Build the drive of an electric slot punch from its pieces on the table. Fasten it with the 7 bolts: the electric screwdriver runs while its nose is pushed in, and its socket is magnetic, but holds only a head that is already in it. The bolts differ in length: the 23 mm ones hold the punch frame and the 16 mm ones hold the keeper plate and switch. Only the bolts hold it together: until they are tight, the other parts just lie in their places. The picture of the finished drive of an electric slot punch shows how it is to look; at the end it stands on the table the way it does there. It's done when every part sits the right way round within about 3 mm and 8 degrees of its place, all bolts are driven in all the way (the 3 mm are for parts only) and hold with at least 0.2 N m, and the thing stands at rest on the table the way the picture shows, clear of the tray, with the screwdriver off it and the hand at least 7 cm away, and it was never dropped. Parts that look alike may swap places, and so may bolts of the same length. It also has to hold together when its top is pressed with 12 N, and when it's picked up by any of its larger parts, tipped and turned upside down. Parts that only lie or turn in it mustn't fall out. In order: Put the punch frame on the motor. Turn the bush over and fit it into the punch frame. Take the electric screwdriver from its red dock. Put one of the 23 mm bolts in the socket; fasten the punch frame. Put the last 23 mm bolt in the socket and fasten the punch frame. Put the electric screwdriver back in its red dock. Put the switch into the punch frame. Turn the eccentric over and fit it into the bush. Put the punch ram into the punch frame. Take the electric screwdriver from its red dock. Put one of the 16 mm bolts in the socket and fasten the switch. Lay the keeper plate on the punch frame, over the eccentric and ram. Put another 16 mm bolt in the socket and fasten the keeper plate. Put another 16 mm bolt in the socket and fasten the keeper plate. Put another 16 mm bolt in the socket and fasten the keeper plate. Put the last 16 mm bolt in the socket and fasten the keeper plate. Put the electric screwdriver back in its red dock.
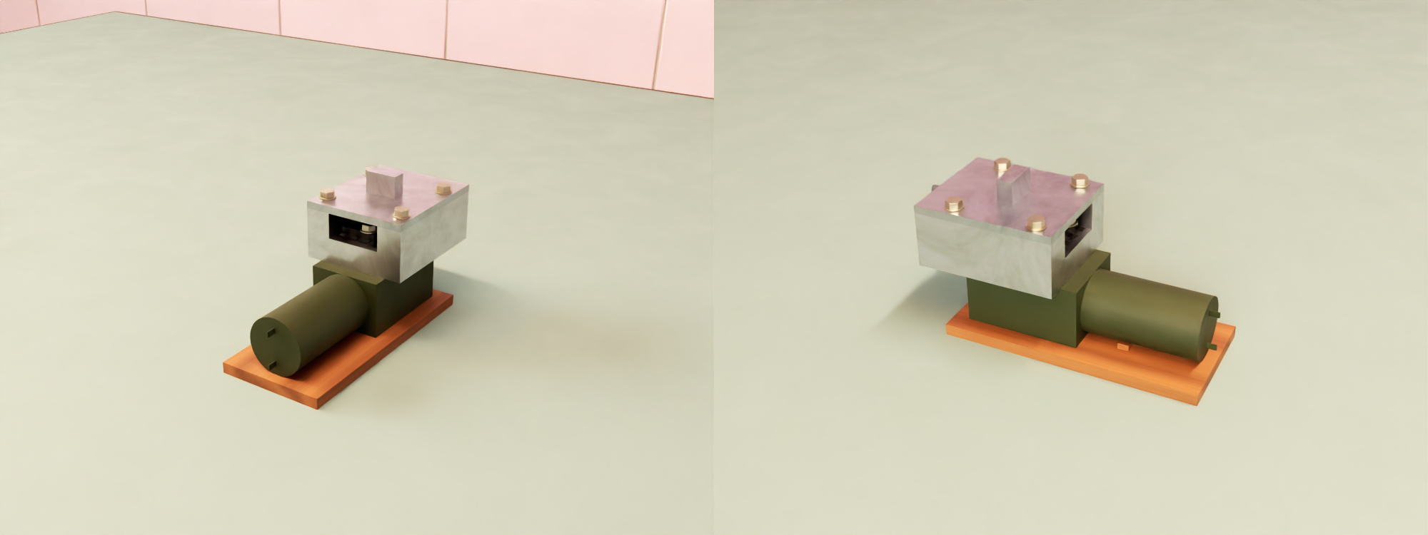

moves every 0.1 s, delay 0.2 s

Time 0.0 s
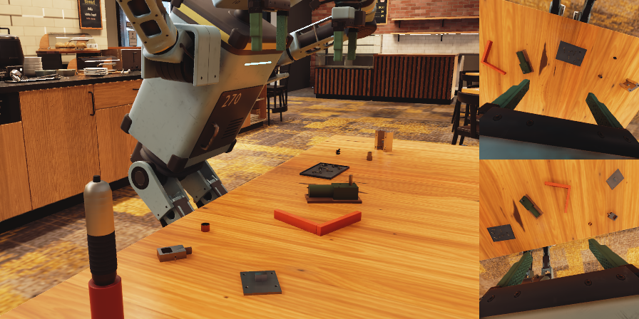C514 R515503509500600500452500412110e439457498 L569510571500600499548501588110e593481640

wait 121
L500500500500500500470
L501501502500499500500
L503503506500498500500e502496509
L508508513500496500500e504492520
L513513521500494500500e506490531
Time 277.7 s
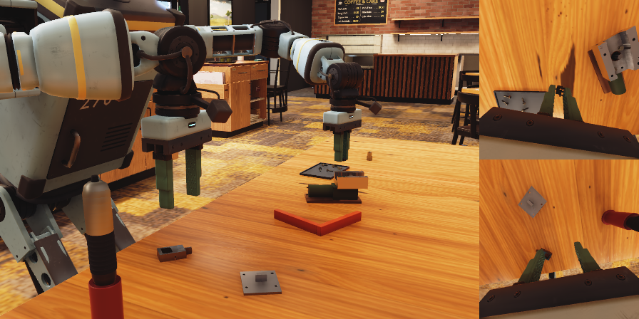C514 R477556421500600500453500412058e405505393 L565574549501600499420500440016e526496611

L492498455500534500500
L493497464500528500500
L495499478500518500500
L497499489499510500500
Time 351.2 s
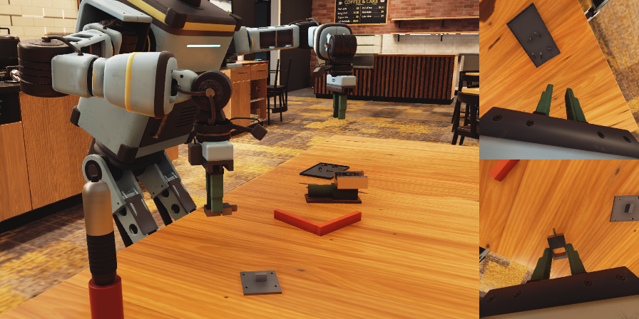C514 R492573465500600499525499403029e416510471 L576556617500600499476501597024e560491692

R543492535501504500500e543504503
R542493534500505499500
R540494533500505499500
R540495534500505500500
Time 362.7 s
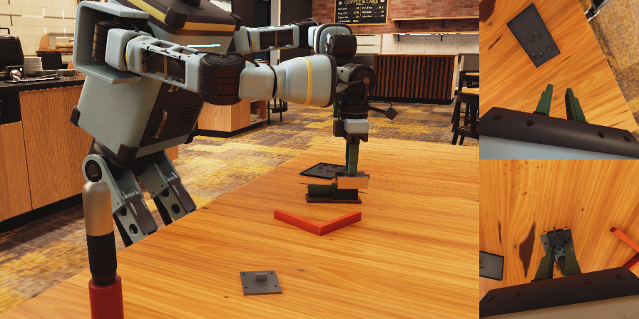C514 R565574525500600500496500400020e490517509 L576556617500600499476501597024e560491692

R500503500
R500503500
R499503500
R499503501
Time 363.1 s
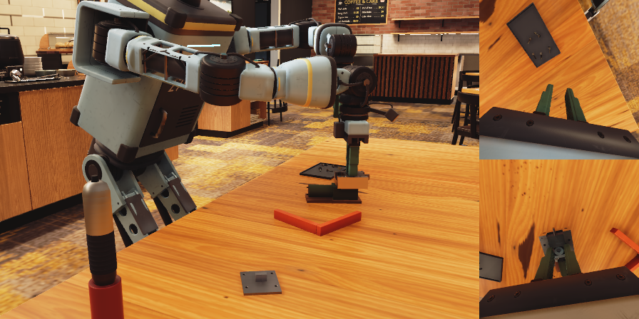C514 R566575524500600500496500400020e490518509 L576556617500600499476501597024e560491692

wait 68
R500502500
R500500500
R499495500
R499487500
R495481494
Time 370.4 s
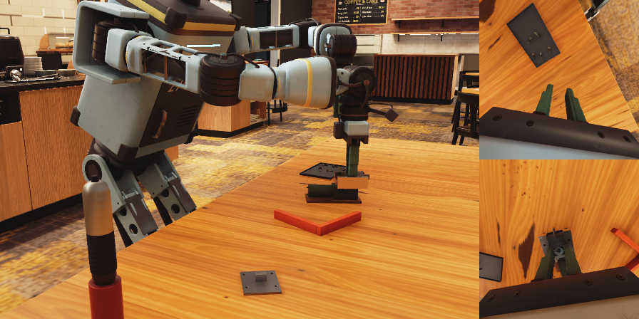C514 R566575524500600500496500400020e490518509 L576556617500600499476501597024e560491692

R489478486500500500540
R481478477500500500540
R474480470500499500533
R469480466e471491466
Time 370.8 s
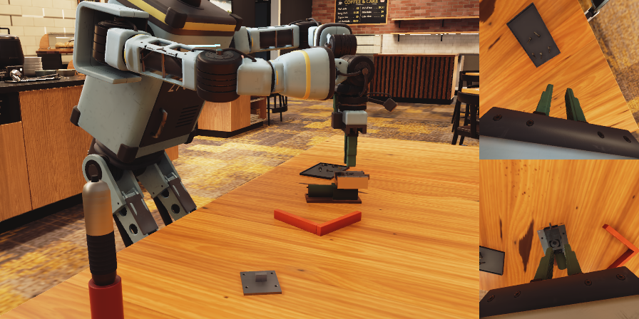C514 R562566520501600499496499400036e485514502 L576556617500600499476501597024e560491692

R468478465500499501500
R468479464
R469482462501499500500
R468482462501498500500
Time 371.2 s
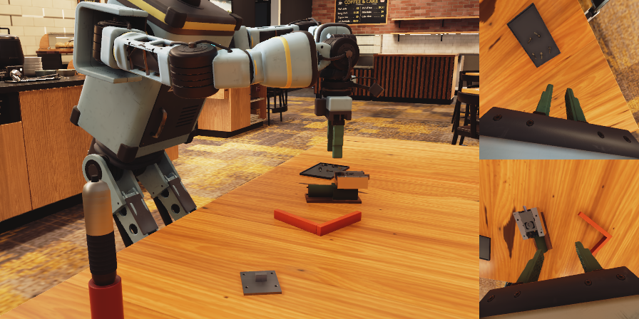C514 R548557506501600499498499400062e472511488 L576556617500600499477501597024e560491692

R466480463
R466480464500499501500e467488481
R468480463
R470479463500499501500
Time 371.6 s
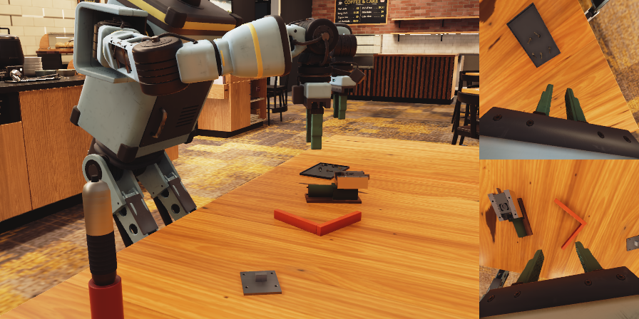C514 R536550491501600500500500400062e460509480 L576556617500600499476501597024e560491692

R471477464
R471477465500499500500
R470478464
R472482466500499500500
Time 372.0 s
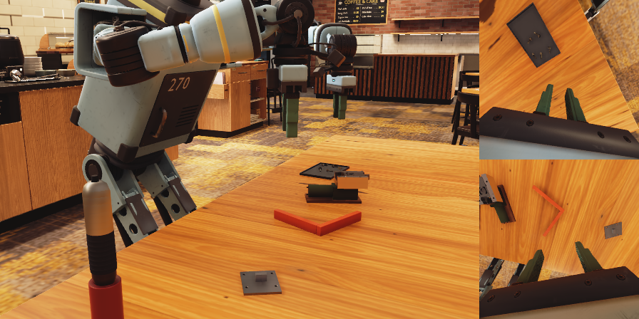C514 R522540475500600500501500400062e447504474 L576556617500600499476501597024e560491692

R476485471
R483489479
R491493487e493493498
R496497494
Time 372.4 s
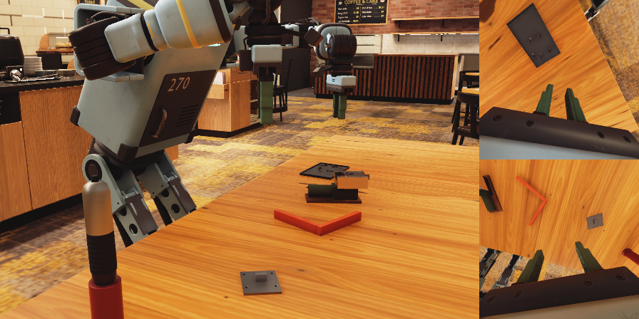C514 R508531459501600500502500400062e435500471 L576556617500600499476501597024e560491692

hold
hold
hold
hold
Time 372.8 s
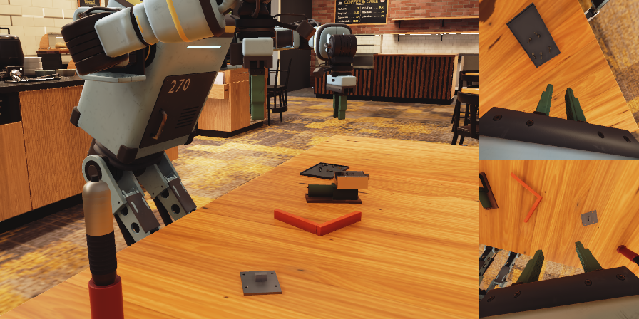C514 R507530457501600500502500400062e434499471 L576556617500600499476501597024e560492693

hold
B500497500
B500494500
R499501499500499500500 B499490500
B499486500
B498483500
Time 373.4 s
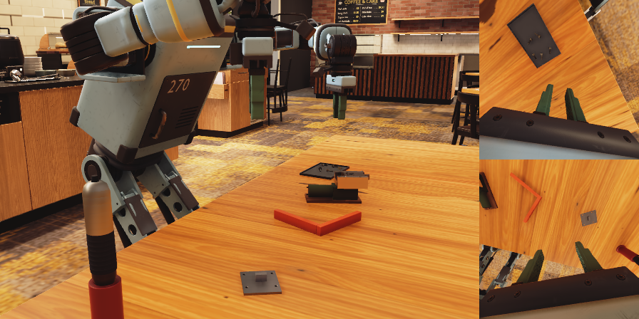C514 R506530456500600500503500400062e433499469 L575556616500600499476501597024e559492690

B498480501
B498477501
B498474500
B498472500
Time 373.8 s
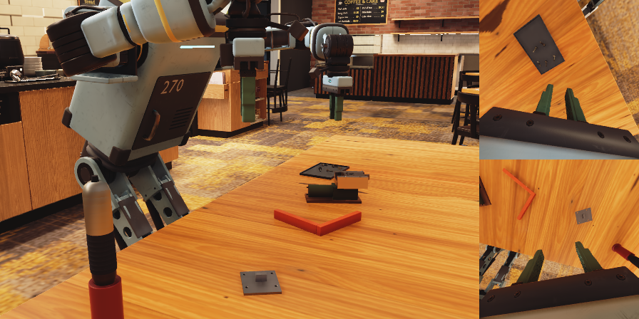C514 R501530449500600500503500400062e428499461 L571556609500600499476501597024e554492683

B498469500
B498467501
B497466501
B497464500
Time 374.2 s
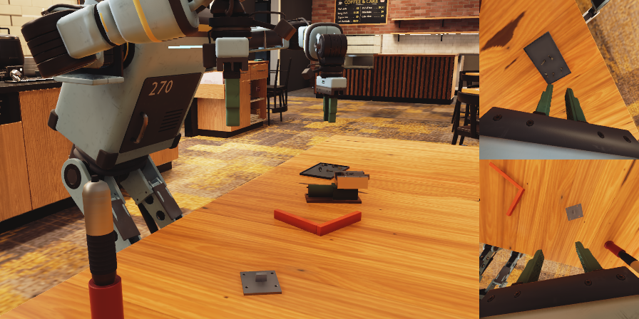C514 R494530438500600500503500400062e421499450 L564556598500600499476501597024e547492672

B497463500
B497462501
B497462501
B497462500
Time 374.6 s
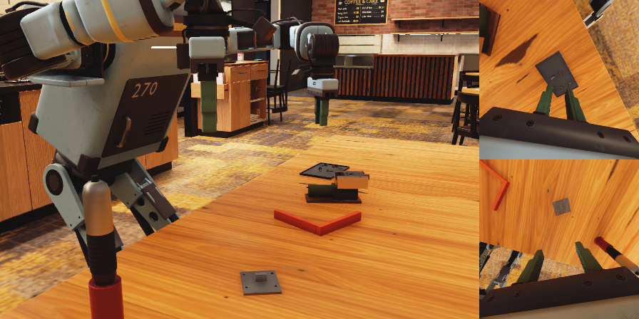C514 R486530425500600500504500400062e412499436 L555556585500600499476501597024e538492659

B497462500
B497463501
B498464501
B498465500
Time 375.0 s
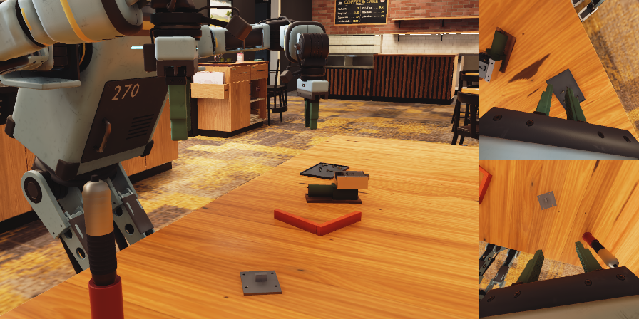C514 R478530412500600500504500400062e406499426 L547556573500600499476501597024e531492648

B497467500
B497469501
B498472501
B498474500
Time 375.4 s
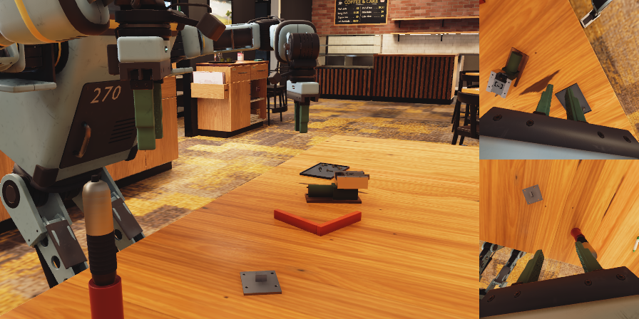C514 R470530399500600500504500400062e397499413 L539556560500600499476501597024e522492635

B498477500
B498479500
B499482500
B499486500
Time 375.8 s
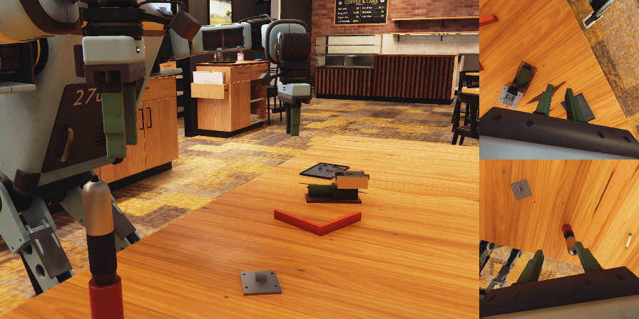C514 R464530389500600500504500400062e391499403 L532556550500600499476501597024e516492625

B499490501
B500494501
B500497500
hold
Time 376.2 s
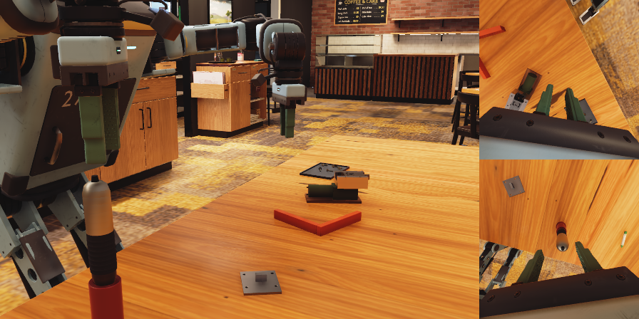C514 R460530384500600500504500400062e388499397 L528556544500600499476501597024e512492620

hold
hold
hold
hold
hold
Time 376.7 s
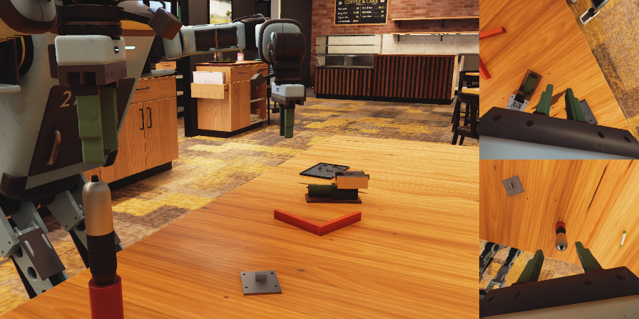C514 R460530383500600500504500400062e388499397 L528556544500600499476501597024e512492619

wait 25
R499502499
R497505499
R496512498500501500500
R496520497500502500500
R497528498
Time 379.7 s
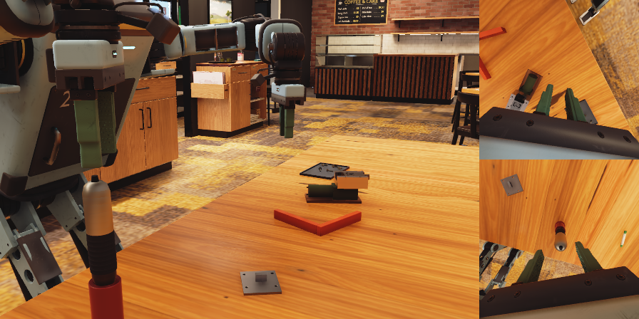C514 R459533383501600500503500400062e386500396 L528556544500600499476501597024e512492619

R499533500
R499534500
R499531500
R500525500
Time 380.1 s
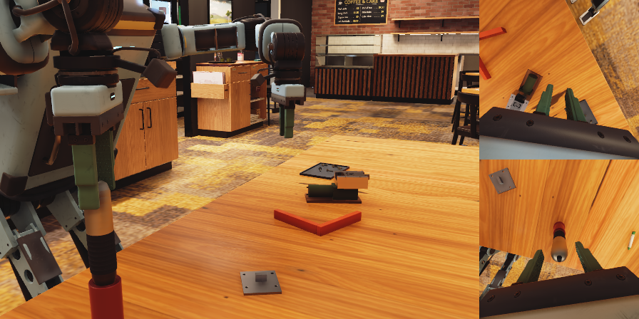C514 R458546383500600500502500400062e383505396 L528556544500600499476501597024e512492619

R500518500
R500510500
R500504501
hold
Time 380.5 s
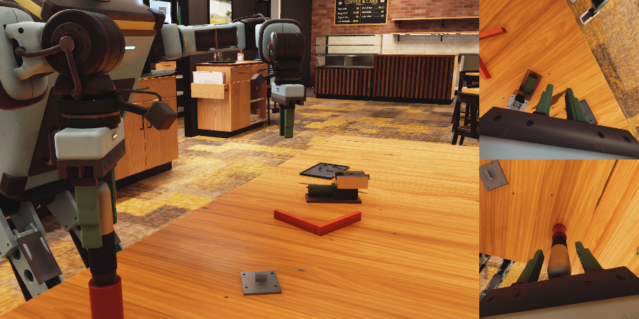C514 R458555383500600500502500400062e382508396 L528556544500600499476501597024e512492619

R500500500
R500500500500500500460
R500500500500500500460
R500500500500500500460
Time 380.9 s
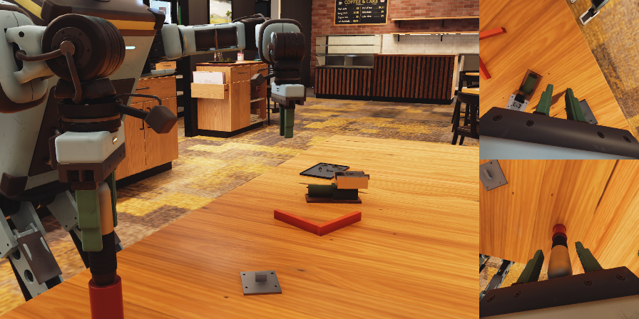C514 R458555383500600500502500400055e382508396 L528556544500600499476501597024e512492619

R500500500500500500460
R500500501
hold
hold
hold
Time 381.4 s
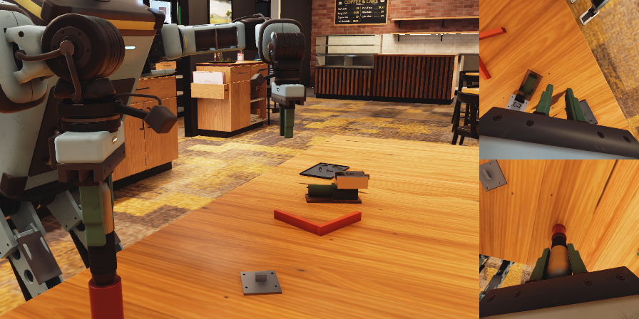C514 R458555382501600499502499400032e382508396 L528556544500600499476501597024e512492619

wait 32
R500499501
R501496501
R501491501
R501484500
R500475499e502489499
R500467499
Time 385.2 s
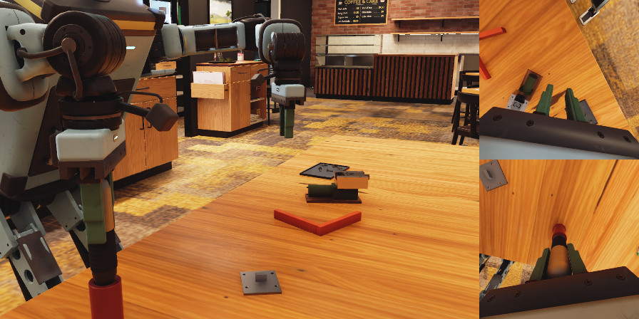C514 R458553383500600500503500400032e383507396 L528556544500600499476501597024e512492619

R500461499
R500459500
R501458500
R503459503e509479502
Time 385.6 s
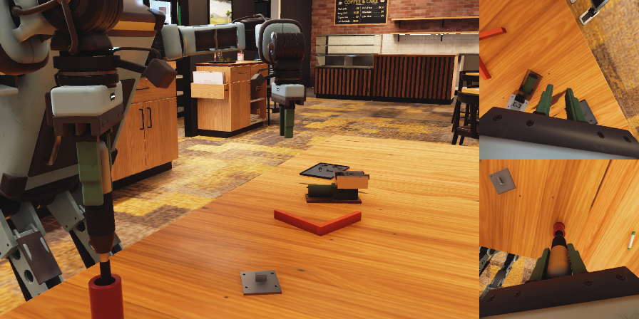C514 R458538382500600500502500400032e385501396 L528556544500600499476501597024e512492619

R509469519e508475502
R516482536e512480503
R522492544e517487505
R525493546e521486506
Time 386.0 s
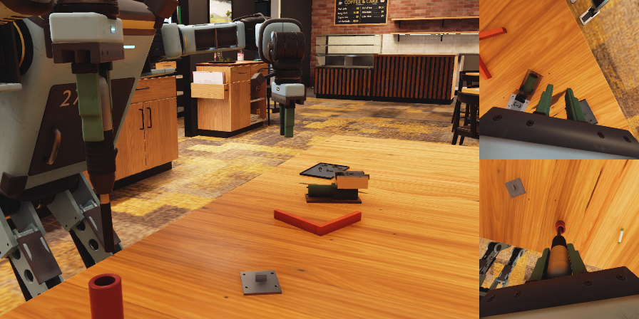C514 R460524386501600500502500400032e388494397 L528556544500600499476501597024e512492619

R523498547
R519498547
R520494546500499499500e524494509
R520498546
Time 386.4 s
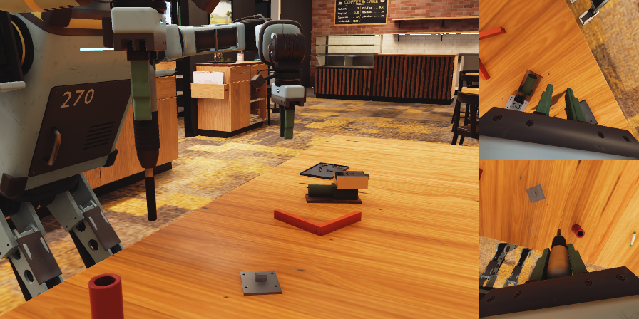C514 R472521408500600500502499400032e400489400 L528556544500600499476501597024e512492619

R521498546e526486513
R521497545
R520493545e528488517
R519495545
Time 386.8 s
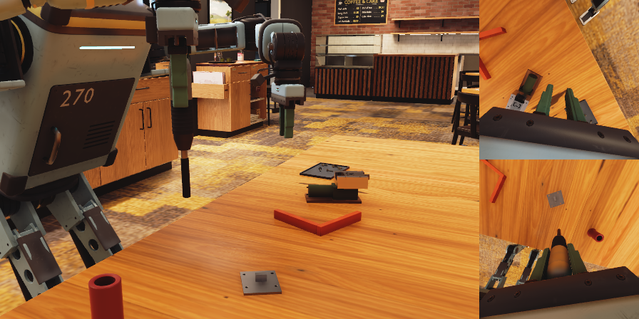C514 R481520428501600499503499400032e412484406 L528556544500600499476501597024e512491619

R521494546500499500500
R523496546e532493525
R522495546 Le500503501
R521494545
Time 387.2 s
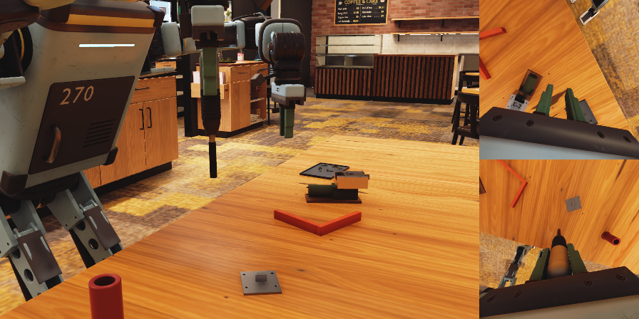C514 R490518449500600499504499400032e426481416 L528556544500600499476501597024e512491619

R521495546e527493531
R522494546500499499500 Le500499500
R523497546e526494538
R522499544 Le500503501
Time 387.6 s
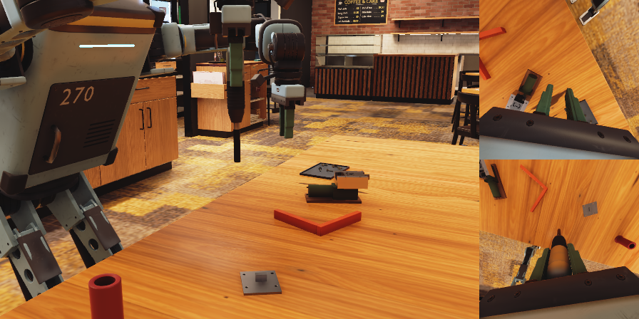C514 R500516469501600499504499400032e439478430 L528556544500600499476501597024e512491619

R519494539
R514500531
R509497520
R505499510
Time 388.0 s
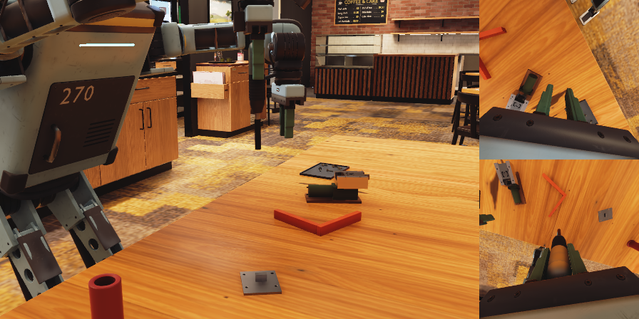C514 R509516487500600499505499400032e448477446 L528556544500600499476501597024e512492619

R502499504
hold
hold
hold
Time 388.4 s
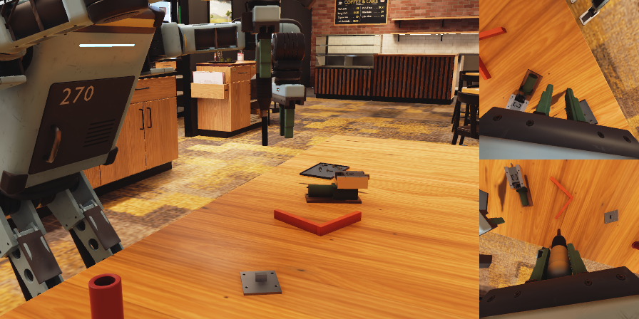C514 R512515491501600499505499400032e449477449 L528556544500600499476501597024e512492619

hold
B500501500
B501504500
B503508500
B505513500
B506517499
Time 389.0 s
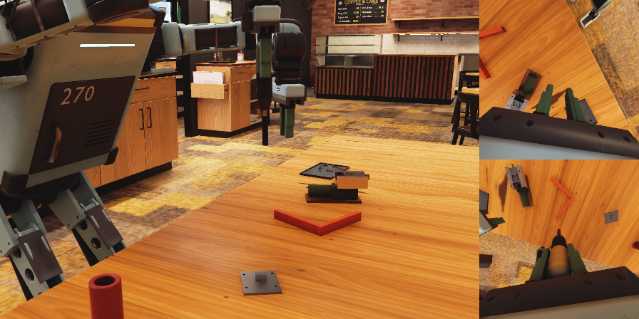C514 R512515492501600499505499400032e450477450 L529556545500600499476501597024e513492620

B508521499
B509524499
B510527500
B510530500
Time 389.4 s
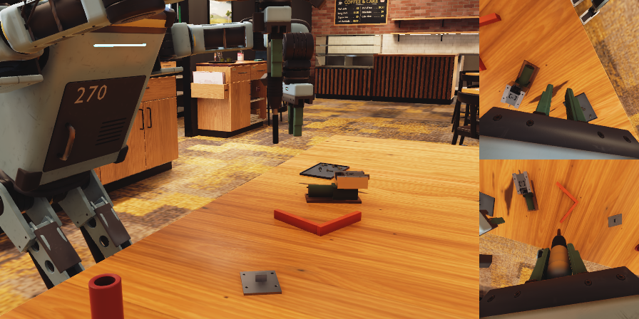C514 R520515498501600499504499400032e457477456 L537556551500600499476501597024e520492626

B511533499
B512535499
B513536499
B513536499
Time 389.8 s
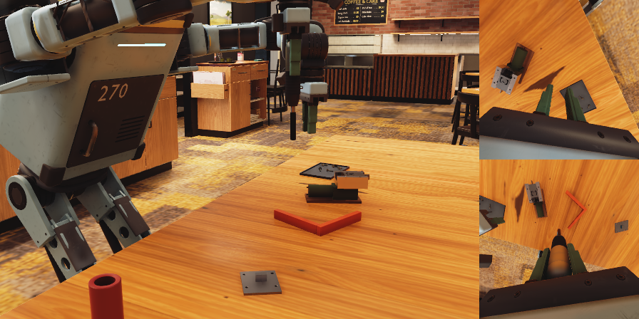C514 R529515507501600499504499400032e465477464 L546556560500600499476501597024e528492634

B513537499
B513537499
B513537499
B513535499
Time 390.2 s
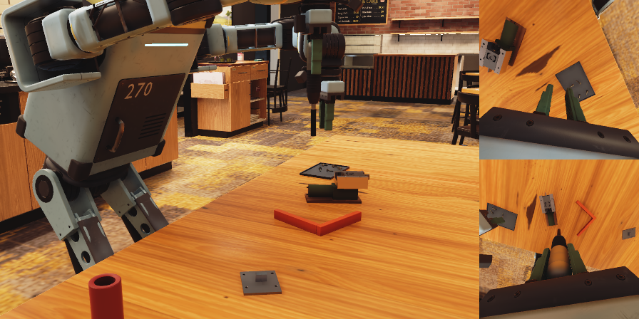C514 R543515520501600499504499400032e481477478 L561556572500600499476501597024e545492648

B512533499
B511531499
B510529499
B509526500
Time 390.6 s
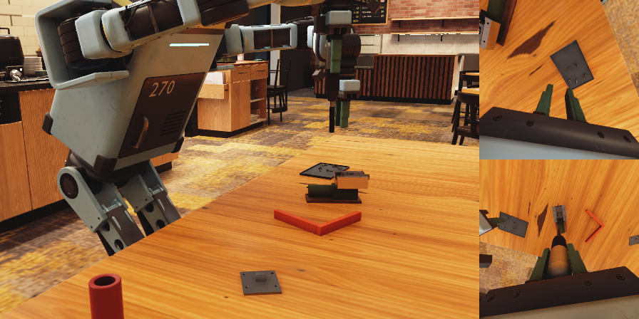C514 R555515530501600499504499400032e493477488 L573556583500600499477501597024e557492658

B508523500
B507519499
B506515499
B504511500
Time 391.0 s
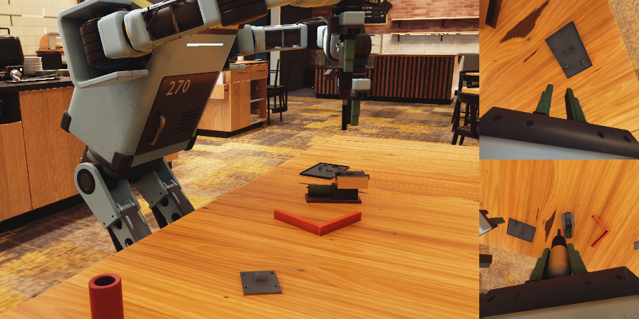C514 R564515537501600499503499400032e501477495 L581556590500600499477501597024e565492665

B502506500
hold
hold
hold
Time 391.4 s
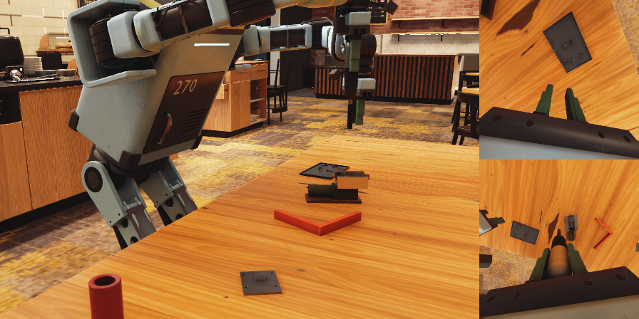C514 R566515540501600499503499400032e503477498 L583556592500600499477501597024e568492667

hold
hold
hold
hold
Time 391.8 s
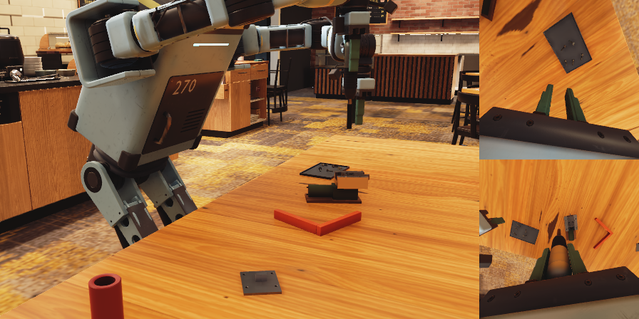C514 R566515539501600499503499400032e503477497 L583556592500600499477501597024e568492667

hold
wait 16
L500500500500500500494
L498502499500501500500
L496505498500503500500
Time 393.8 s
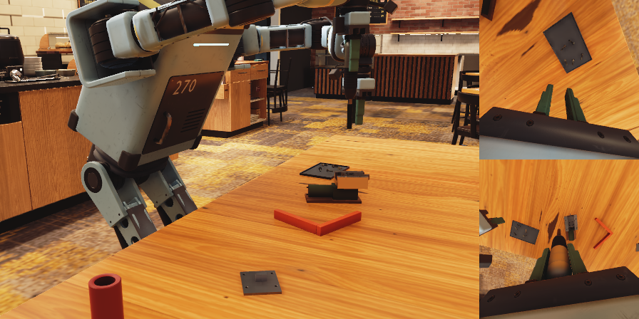C514 R566515539501600499503499400032e503477497 L583556592500600499477501597022e568492667

L490512496500508500500
L484520494500513500500
L480528492500519500500
L477533490500522500500
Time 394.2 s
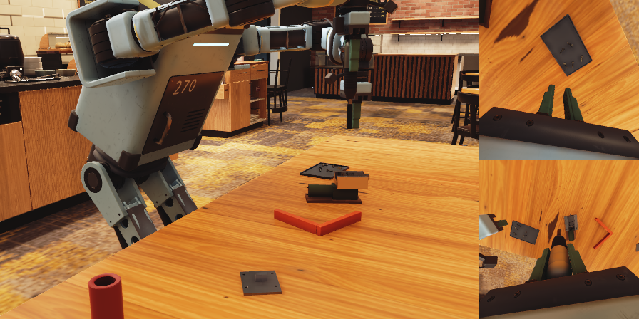C514 R566515539501600499503499400032e503477497 L580560590500600499485501599018e568493666

L477533490500521500500
L480529492499517500500
L486519495499512500500
L493510497500507500500e501501494
